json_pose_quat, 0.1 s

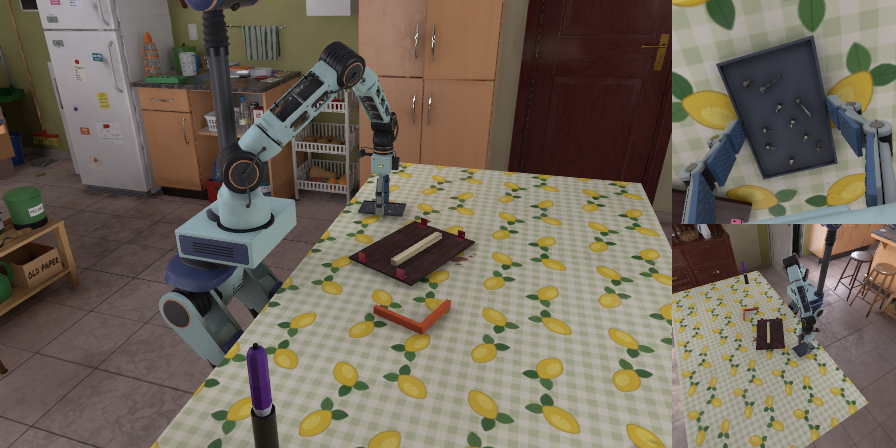R 277 471 25, 0 0 -100, -8 100 0, 95. Base. Camera 677 -1083 726, -31 85 -43, 94 33 -3
{"arm": {"position": [0.277, 0.471, 0.025], "rotation": [0.001, 0.040, -0.999, -0.001], "gripper": 0.095}, "base": [0.000, 0.000, 0.000]}

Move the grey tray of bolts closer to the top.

{"arm": {"position": [0.277, 0.470, 0.026], "gripper": 0.086}}
